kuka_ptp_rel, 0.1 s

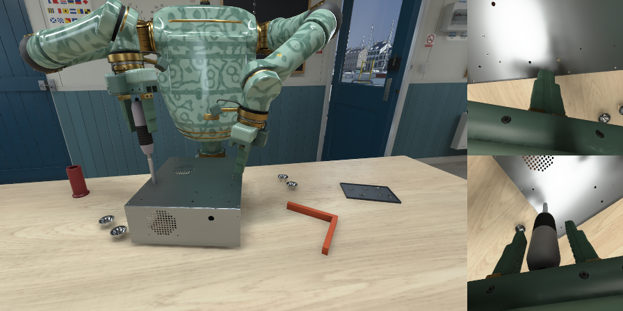R joints 77 41 -72 107 -140 117 58, 460 -173 253, 2 7 -100, 57 82 7, 54. L joints 98 14 -123 78 131 -63 131, 489 50 142, -11 -19 -98, -87 49 0, 0. Torso joints 371. Base. Camera 981 -32 364, -93 13 -35, 14 99 -1

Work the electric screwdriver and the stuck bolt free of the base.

R: PTP_REL {A1 -0.48, A2 -0.04, A3 0.54, A4 -0.01, A5 -0.57, A6 0.56, A7 3.30}
L: GRIP(0.2)
